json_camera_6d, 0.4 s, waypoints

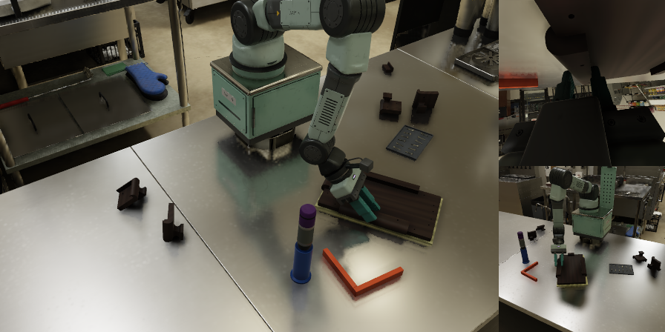R 306 116 1158, 64 74 21, 44 -57 69, 27. Camera 882, 0 -76 -65
{"arm": {"position": [0.306, 0.116, 1.158], "rotation": [-0.636, 0.349, 0.689, 0.436, -0.574, 0.693], "gripper": 0.027}}

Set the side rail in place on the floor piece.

{"arm": {"position": [0.305, 0.115, 1.158], "rotation": [-0.634, 0.348, 0.690, 0.435, -0.577, 0.691], "gripper": 0.038}}
